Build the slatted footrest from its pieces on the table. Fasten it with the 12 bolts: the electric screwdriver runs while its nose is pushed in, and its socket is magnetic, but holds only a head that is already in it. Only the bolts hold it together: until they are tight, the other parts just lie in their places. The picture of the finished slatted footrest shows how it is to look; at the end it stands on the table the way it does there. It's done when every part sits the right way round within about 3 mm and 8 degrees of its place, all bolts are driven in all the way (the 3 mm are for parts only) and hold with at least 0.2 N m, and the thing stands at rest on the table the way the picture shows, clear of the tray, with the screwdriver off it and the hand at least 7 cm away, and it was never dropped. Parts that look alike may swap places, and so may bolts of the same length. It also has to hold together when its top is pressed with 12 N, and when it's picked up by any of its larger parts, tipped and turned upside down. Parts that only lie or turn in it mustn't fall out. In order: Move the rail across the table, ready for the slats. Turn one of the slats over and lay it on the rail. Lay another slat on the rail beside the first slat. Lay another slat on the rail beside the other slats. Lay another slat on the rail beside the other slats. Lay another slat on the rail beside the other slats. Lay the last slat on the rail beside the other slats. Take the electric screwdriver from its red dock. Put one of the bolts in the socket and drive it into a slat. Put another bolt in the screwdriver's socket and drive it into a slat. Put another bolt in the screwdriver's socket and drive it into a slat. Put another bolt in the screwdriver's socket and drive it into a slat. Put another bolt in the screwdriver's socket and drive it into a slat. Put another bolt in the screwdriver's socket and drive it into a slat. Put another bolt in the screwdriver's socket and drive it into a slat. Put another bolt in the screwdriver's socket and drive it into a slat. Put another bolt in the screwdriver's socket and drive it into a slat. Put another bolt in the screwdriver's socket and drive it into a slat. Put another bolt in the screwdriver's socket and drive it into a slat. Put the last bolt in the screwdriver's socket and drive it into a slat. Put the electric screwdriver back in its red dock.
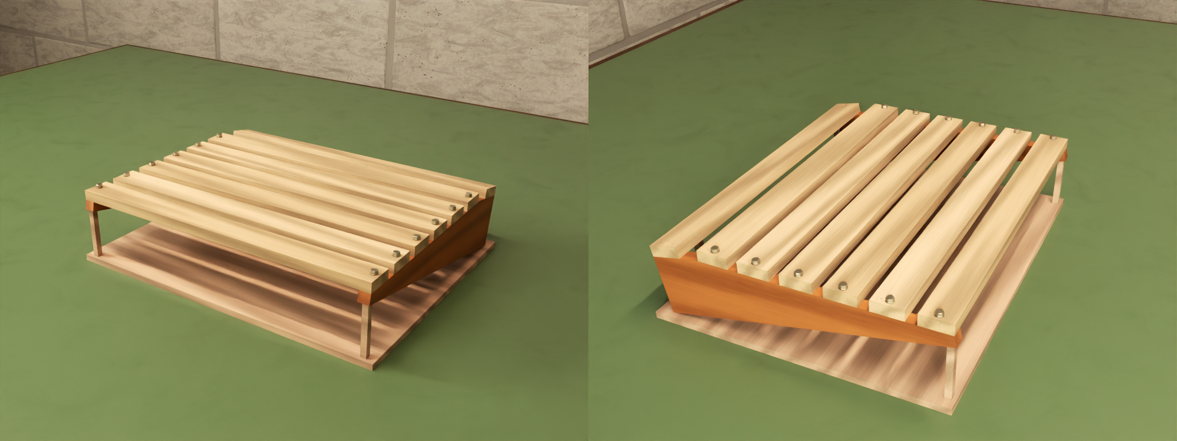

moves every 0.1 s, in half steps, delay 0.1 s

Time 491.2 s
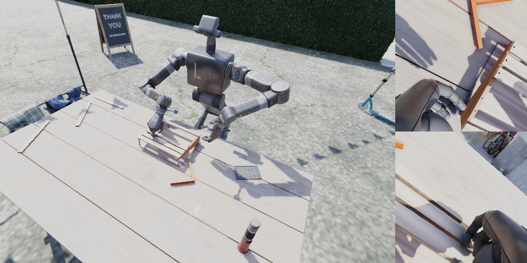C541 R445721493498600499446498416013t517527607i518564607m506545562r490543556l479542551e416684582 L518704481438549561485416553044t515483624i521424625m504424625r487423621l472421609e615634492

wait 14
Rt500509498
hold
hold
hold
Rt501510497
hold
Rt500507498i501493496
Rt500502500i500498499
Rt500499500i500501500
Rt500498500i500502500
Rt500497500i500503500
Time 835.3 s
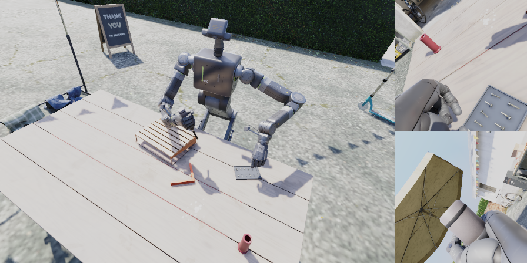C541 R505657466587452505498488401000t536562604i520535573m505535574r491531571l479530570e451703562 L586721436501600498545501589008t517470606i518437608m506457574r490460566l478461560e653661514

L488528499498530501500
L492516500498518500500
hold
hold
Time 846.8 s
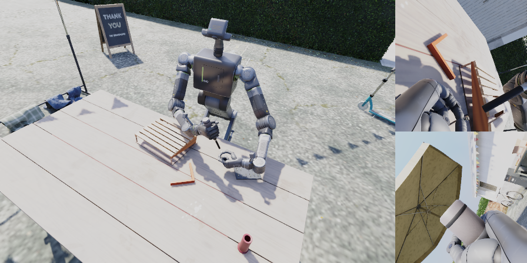C541 R537661453587451505498488401000t535562605i519535573m505535574r491531571l479530570e471699548 L542716455444498583579467552000t518459605i519447607m507455563r490457556l478458551e614694500

hold
hold
Rt498512492
hold
Rr500511475
hold
hold
hold
Rt499511493r499511475
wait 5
Ri502510481
Rm501505477 Li501505496
hold
hold
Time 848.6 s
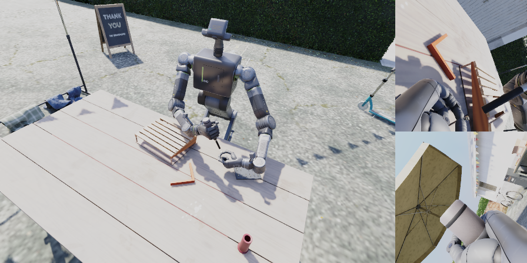C541 R537661453587452505498488401000t536562604i520535573m506535574r491531571l479530570e471699548 L542716455444499583579467552000t518459605i519447607m507455563r490457556l478458551e614693500

hold
Ri501510481 Lt500496499
Rm500505477
hold
hold
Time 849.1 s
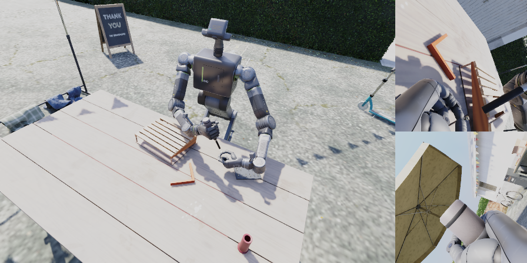C541 R537661453587452505498488401000t536562604i520535573m506535574r491531571l479530570e471699548 L542716455444499583579467552000t518459605i519446607m507455563r490457556l478458551e614693500

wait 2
Rm499505477 L499496504500498500500
Rr498511475 L499496504498494500500
L500496502494486500500
L500496502488476499500
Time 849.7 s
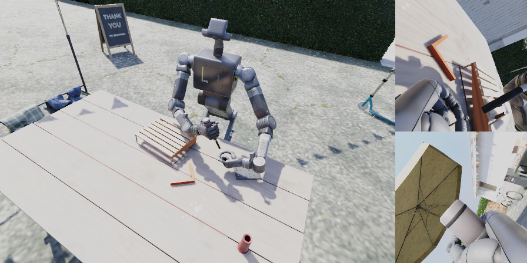C541 R537661453587452505498488401000t536562604i520535573m505535574r491531571l479530570e471699548 L542716455441500581576468556000t518459605i519446607m507455563r490457556l478458551e616694502

L500494502486468499500
Rr499511475 L501492502482460498500
L501494502482456500500
L500494502482460500500
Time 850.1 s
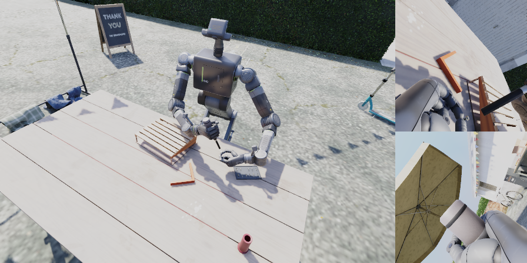C541 R537661453587452505498488401000t536562604i520535573m505535574r491531571l479530570e471699548 L541716454425508566562474574000t518459605i519446607m507455563r490457556l478458551e625696510

Ri501510481 L500494502485466500500
Rm500505477 L500492502490476500500
L500496502494484500500e518496519
hold
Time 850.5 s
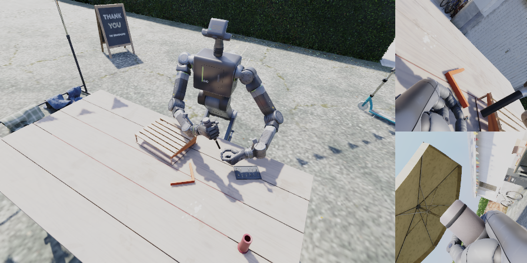C541 R537661453587452505498488401000t536562604i520535573m505535574r491531571l479530570e471699548 L541715453413514548545481587000t518459605i519446607m507455563r490457556l478458551e633697519

hold
L499498504
Rt498511493
hold
hold
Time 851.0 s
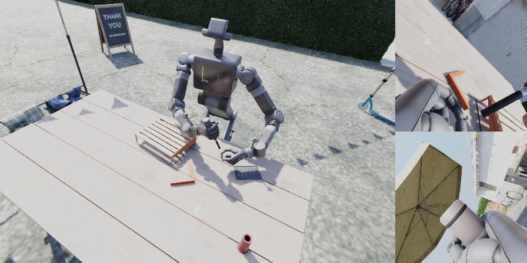C541 R537661453587452505498488401000t535562604i520535573m506535574r491531571l479530570e472699548 L541715453412513546543482588000t518459605i519446607m507455563r490457556l478458551e634697520

hold
hold
hold
Rr500511475
hold
hold
Rr499511475
hold
hold
hold
hold
Rm501505477 Lt500497499
hold
hold
hold
hold
Rm500505477
hold
hold
Li501506496
hold
hold
hold
hold
hold
Rm499505477
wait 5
Rr498511475
hold
Rm500505477
Rr499511475
hold
hold
hold
hold
L499494504
L497492505
L494488507
L492484506
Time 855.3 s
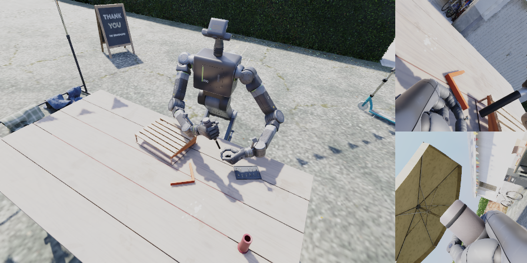C541 R537661453587452505498488401000t535562604i519535573m505535574r491531571l479530570e472699548 L541714453412513546543482588000t518459605i519447607m507455563r490457556l478458551e634696520

L492482506
L492484506
L495488505
L497492503
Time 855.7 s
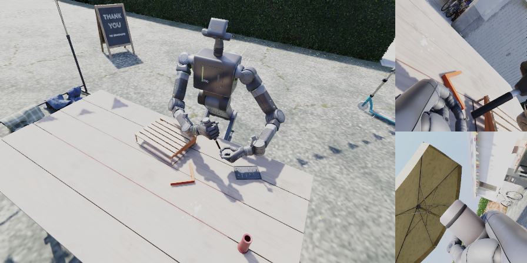C541 R537661453587452505498488401000t535562604i519535573m505535574r491531571l479530570e472699548 L540712454412514546543482588000t518459605i519447607m507455563r490457556l478458551e635695520

Rm501505477
hold
Rr500511475
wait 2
Rr499511475 L497496503
Rm500505477
L495494503
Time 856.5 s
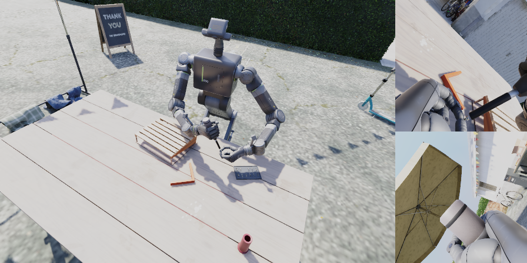C541 R537661453587452505498488401000t535562604i519535573m506535574r491531571l479530570e472699548 L539711454412513546543482588000t518459605i519447607m507455563r490457556l478458551e635695520

L496492501
L496492501
L496492501
L495490503
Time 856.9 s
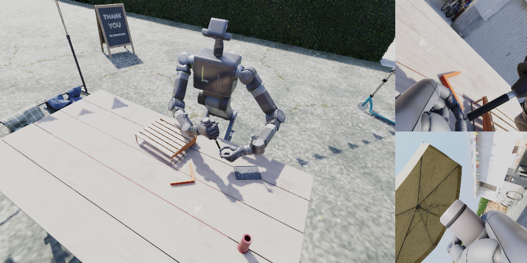C541 R537661453587452505498488401000t535562604i519535573m506535574r491531571l479530570e471699548 L539711454412514546543482588000t518459605i519447607m507455563r490457556l478458551e635695520

hold
Lt501497499
Rm499505477
hold
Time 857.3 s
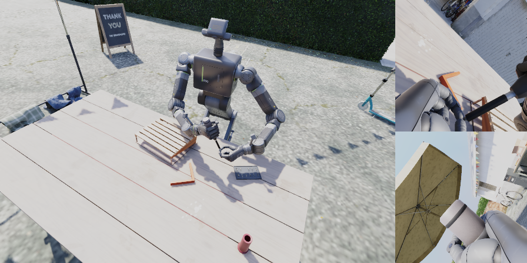C541 R537661453588452505498488401000t535562604i519535573m506535574r491531571l479530570e471699548 L538710454412514546543482588000t517459606i519446607m507455563r490457556l478458551e635695519

hold
Lt501495498i501508495m500500501
L497492503t502490494i502512491r500500501l500500501
L495488503t502488493i503513490
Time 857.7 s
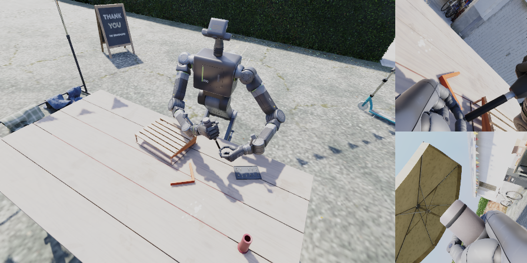C541 R537661453588452505498488401000t535562604i519535573m505535574r491531571l479530570e471699548 L538710454412513546543482588000t517459606i519447607m507455563r490457556l478458551e635695519

L493486502t502487493i503514489
Rm500505477 L491486502m500500499r500500499l500500499
L491486502
L494486500t503487493
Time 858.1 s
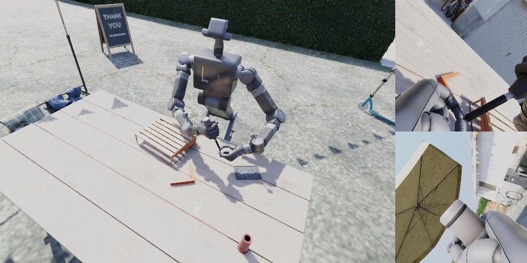C541 R537661453588452505499488401000t535562604i519535573m505535574r491531571l479530570e471699548 L538709454412514546543482588000t517459605i519446607m507455563r490457556l478458551e635694519

hold
Ll501500500
hold
Rr498511475 L495490503
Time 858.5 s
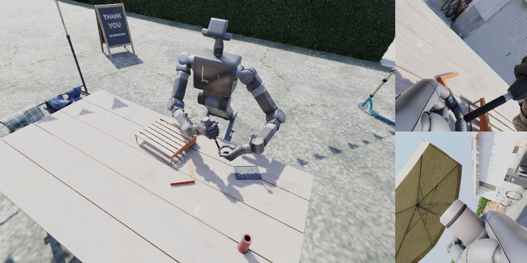C541 R537661453588453505499487401000t535562604i520535573m505535574r491531571l479530570e470698547 L537708453412514546543482588000t518459606i519447607m507455562r490457556l478458551e635694519

hold
L495488503
Rr499511475
hold
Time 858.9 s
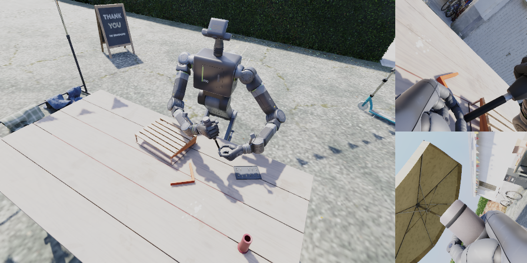C541 R537660453588453505499487401000t535562604i519535573m505535574r491530571l479530570e470698547 L537708453412513546543482588000t518459606i519447607m507455562r490457556l478458551e635694518

hold
hold
hold
hold
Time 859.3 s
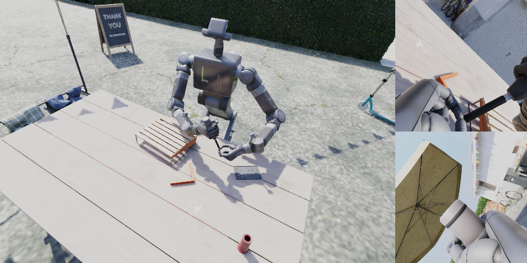C541 R537660453588453505499487401000t535562604i520535573m505535574r491529570l479530570e470698547 L537708453412513546543482588000t518459606i519447607m507455562r490457556l478458551e635694518

Le471538517
hold
hold
hold
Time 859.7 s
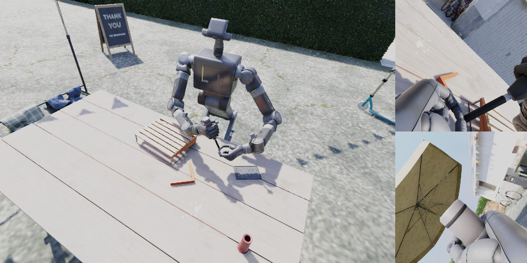C541 R537660453588453505499487401000t535562604i519535573m505535574r491529570l479530570e470698547 L537708453412514546543482588000t518459606i519447607m507455562r490457556l478458551e632699521

hold
hold
hold
hold
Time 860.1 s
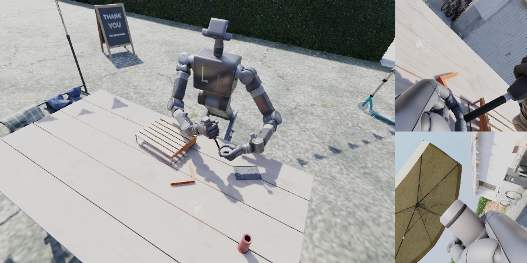C541 R537660453588453505499487401000t535562604i519535573m505535574r491529570l479530570e470698547 L537708453412514546543482588000t518459606i519446607m507455562r490457556l478458551e632699521

hold
hold
hold
hold
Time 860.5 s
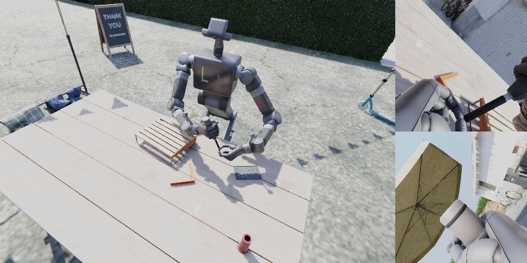C541 R537660453588453505499487401000t535562604i519535573m505535574r491529570l479529570e470698547 L537708453412514546543482588000t518459606i519447607m507455562r490457556l478458551e632699521

hold
hold
hold
hold
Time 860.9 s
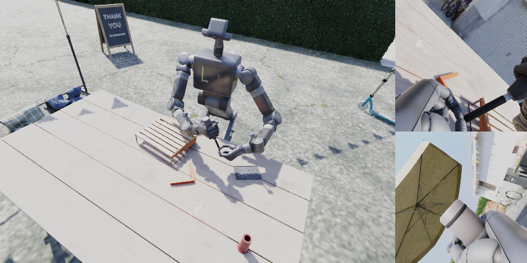C541 R537660453588453505499487401000t535562604i519535573m505535574r491529570l479529570e470698547 L537708453412514546543482588000t518459606i519447607m507455562r490457556l478458551e632699521

hold
Ri502510481
hold
hold
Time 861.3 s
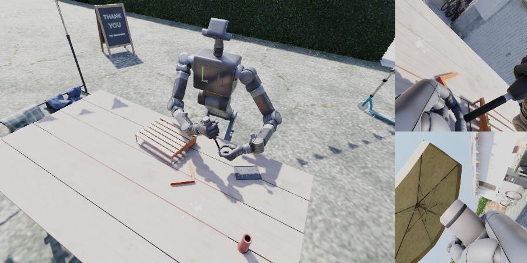C541 R537660453588453505499487401000t536562603i520535573m505535574r491529570l479529570e470698547 L537708453412514546543482588000t518459606i519447607m507455562r490457556l478458551e632699521

Rm500505477
hold
hold
L497492503
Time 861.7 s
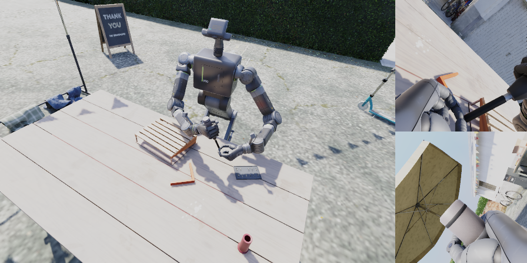C541 R537660453588453505499487401000t536562603i520535573m505535574r491529570l479529570e470698547 L537708453412514546543482588000t518459606i519447607m507455562r490457556l478458551e632699521

Ri501510481 L499494504
L501498504
L501500502
L501500502
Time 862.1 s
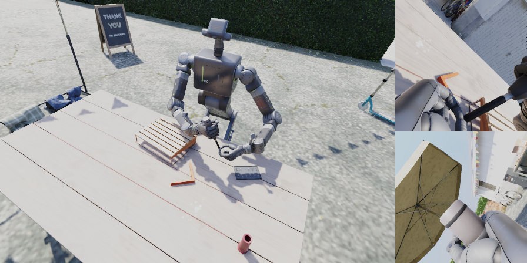C541 R537661453588453505499488401000t536562603i520535573m505535574r491529570l479529570e470698547 L538709454412514546543482588000t518459606i519446607m507455562r490457556l478458551e632699521

L501500504t502490494i502511492
Rt499511494 Lt501497498i501504498
L499498504t500501500i500499500
Lt500502500
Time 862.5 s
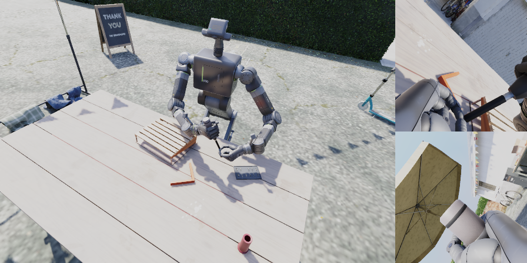C541 R537661453588452505499488401000t536562604i520535573m505535574r491529570l479529570e471699548 L538709454412513546543482588000t518459606i520447607m507455562r490457556l478458551e632700522

Lt500502500i500497500
Lt500503500i500497500
Lt500506500i499493500m500501502r500501501l500501501
R501496504 Li499493501m500501506r500501502
Lt500505500i498493501m500501508r500502506l501502505
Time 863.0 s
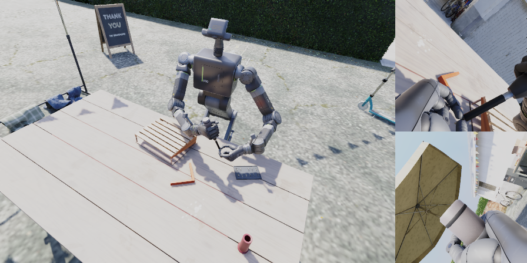C541 R537661453588452505498488401000t536561604i520535573m505535574r491529570l479529570e471699548 L538709454412513546543482588000t518464606i519441607m507456563r490458556l478459551e632700522

Rt498512492 Lt500502501i499498501m500501507r500501504l501501504
Li499501501m500500506l501502504
L502498500i500502500r500502503l500501505
Ri501511482 L506498500r500502504
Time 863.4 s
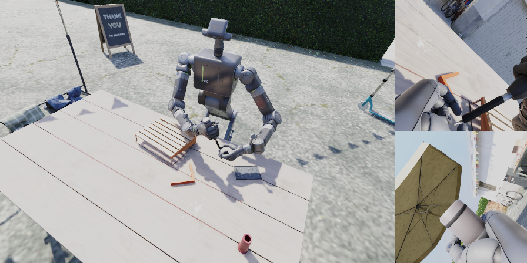C541 R537661453587452505498488401000t536562604i520535573m505535574r491529570l479529570e472699548 L538709454412513546543482588004t518467606i518438608m507457572r490459561l479461555e632700522

L514498493
L521500489500500498500r500500502
R491496502499500504500t498511493e486494497 L517498484499500496500r500499501
R482494500500502506500 L505498481498500491500r500499501
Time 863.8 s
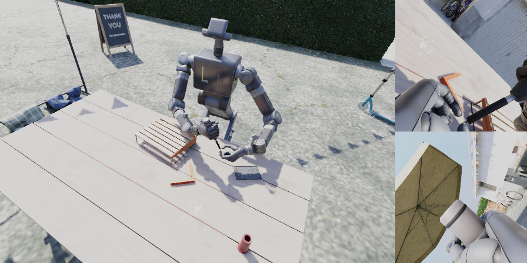C541 R537661453587452505498488401000t536562604i519535573m505535574r491529570l479529570e471699548 L541710452412514546543482588004t518467607i518439608m507456573r490461565l478461560e632699521

R457494498500504510500 L477496478498502485500m499500501r500499501
R437494497498504516500t498511494 L450492479497502479500
R415498495499506522500e445484507 L420490480497502472500
R401498494498508526500 L402490481496502468500t500501500
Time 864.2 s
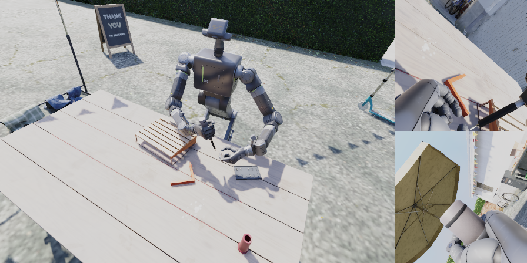C541 R530662452590457503497488401000t536562604i519535573m505535574r491529570l479529570e464697548 L537710448414522547543479588004t518467607i518439608m506457574r490460566l478461560e630696515

R393500490499508529500 L391488481496502468500
R394500488497508528500 L394492480496502468500
R396498488497508528500 L392492479496502466500
R403500490498508526500 L395492482494502466500
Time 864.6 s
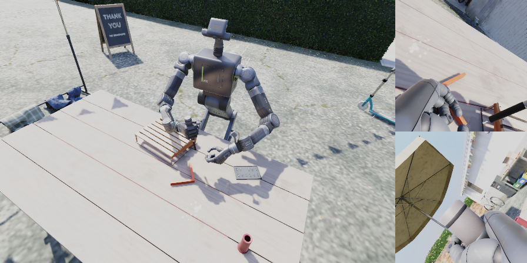C541 R510663450596474498494486401000t536562604i519535573m505535574r491529570l479529570e451692550 L518709443422541548539472588005t518467607i518439608m506457574r490460566l478461560e618691501

R421506493499506522500 L404490486495502470500
R443516496498504516500e485490500 L419490488496500476500
R467524500500502510500 L438492491496500483500
R487526503 L460496494497500487500
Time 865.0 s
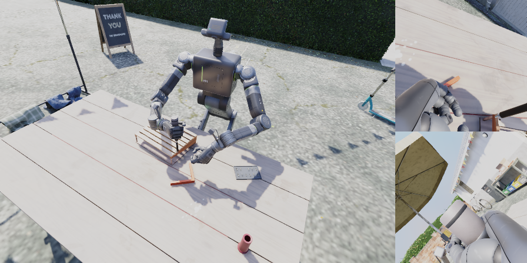C541 R492666447599489494492483402000t536562604i519535573m505535574r491529570l479529570e443688551 L497709439434558547534466588005t518468607i518439608m506457574r490460566l478461560e597685488

R497518503 L480496497
R501510502t498512492
R501502502
hold
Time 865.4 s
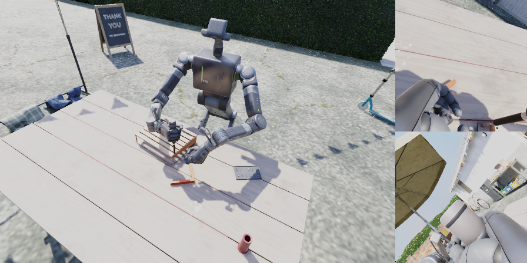C541 R492671447599489494492484402000t536562604i519535573m505535574r491529570l479529570e444689551 L494709438437561547532466588005t518468607i518439608m506457574r490460566l478461560e594684487

hold
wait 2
Rt498511493l498509475
hold
hold
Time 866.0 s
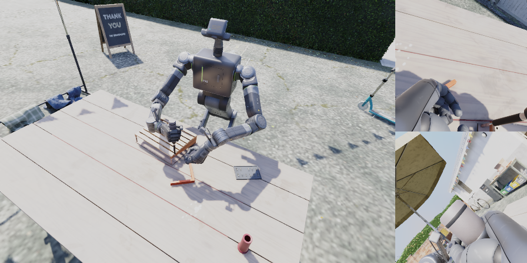C541 R492671447599489494492484402000t536562604i519535573m505535574r491529570l479529570e444689551 L494709438436561547532466588005t518468607i518439608m506457574r490460566l478461560e594684487

Rt498511494
Rl499509475
hold
Rr499513476
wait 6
Rt498512492
hold
Ri502511482
hold
hold
Rl499510475
hold
hold
Rt499511493
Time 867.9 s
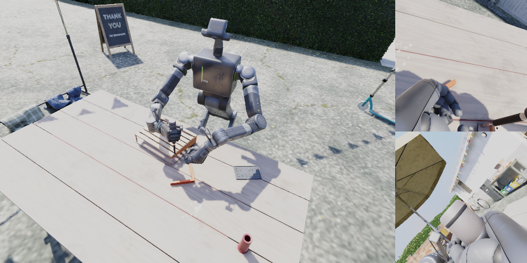C541 R492671447599489494492484402000t536562604i520535573m505535573r491529570l479529570e444689551 L494709438436561547532466588005t518468607i518439608m506457574r490460566l478461560e594684487

hold
R499496504
R498496508
R495496511r498513477
R490496514
R485496517
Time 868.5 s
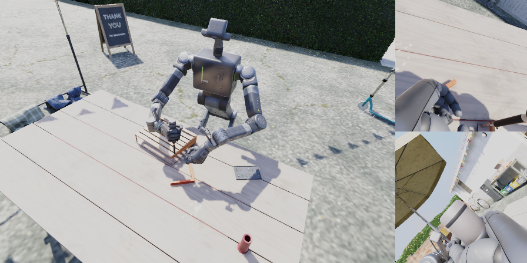C541 R491671448599489494492484402000t536562604i520535573m505535573r491529570l479529570e443689552 L494709438436561547532466588005t518468607i518439608m506457574r490460566l478461560e594684487

R485496519
R485496517t498511494
R488496514
hold
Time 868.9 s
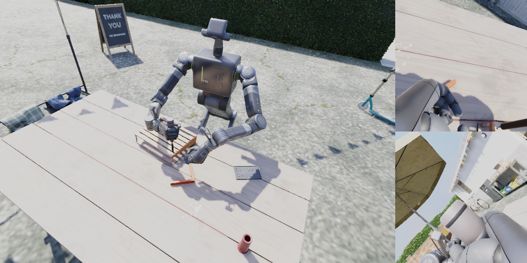C541 R488671451599489494492484402000t536562604i520535573m505535573r491529570l479529570e441690555 L494709438436561547532466588005t518468607i518439608m506457574r490460566l478461560e594684487

R497496505i501511482
Rr499513477
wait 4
Rl499509475
Rt498512492
hold
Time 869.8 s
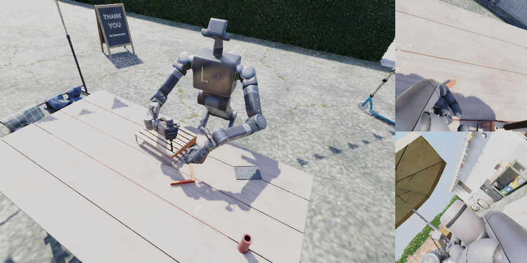C541 R487671452599489494492484402000t536562604i519535573m505535573r491529570l479529570e441690555 L494709438436561547532466588005t518468607i518439608m506457574r490460566l478461560e594684487

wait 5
Rr498513477
Rt497511494
hold
hold
hold
hold
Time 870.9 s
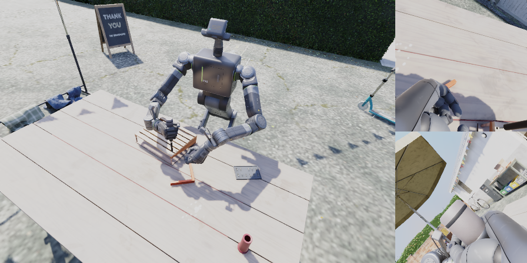C541 R487671452599489494492484402000t535562604i519535573m505535574r491529570l479529570e441690555 L494709438436561547532466588005t518468607i518439608m506457574r490460566l478461560e594684487

Rt498512493m501506477
Rl498509475
hold
R501498502
R501500502t499512492
R501502502l499510475
R500502502
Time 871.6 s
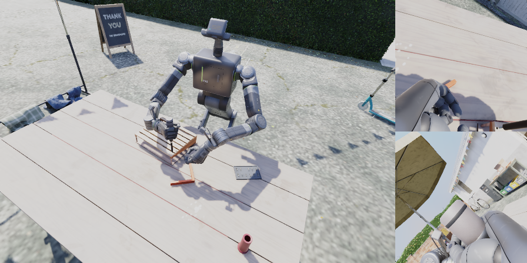C541 R487671452599489494492484402000t536562604i519535573m506535574r491529570l479528569e441690555 L494709438436561547532466588005t518468607i518439608m506457574r490460566l478461560e594684487

R500502502m500505477
hold
Rr499513477
hold
hold
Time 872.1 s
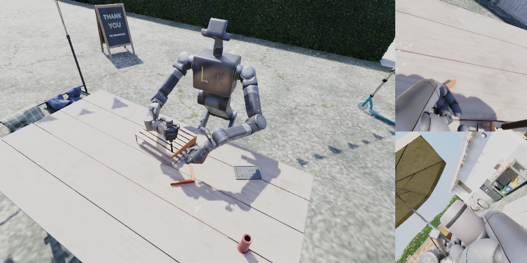C541 R487672451599489494492484402000t536562604i519535573m506535574r491529570l480528569e441691555 L494709438436561547532466588005t518468607i518439608m506457574r490460566l478461560e594684487

hold
R500504502
R500512502
R500512502
R501504502i502511482r499513478
hold
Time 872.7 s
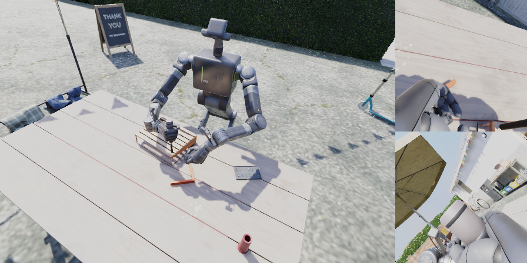C541 R487673451599490494492484402000t536562604i519535573m506535574r491529570l480528569e442691555 L494709438436561547532466588005t518468607i518439608m506457574r490460566l478461560e594684487

hold
hold
hold
hold
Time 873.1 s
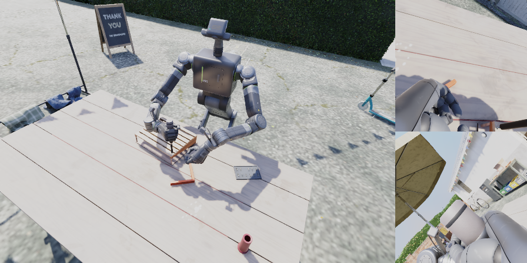C541 R488674451599490494492484402000t536562604i520535573m506535574r492529570l480528569e442691555 L494709438436561547532466588005t518468607i518439608m506457574r490460566l478461560e594684487

Rm499506477
R498498501
R498492501r498513478
R500488502
R500484502
hold
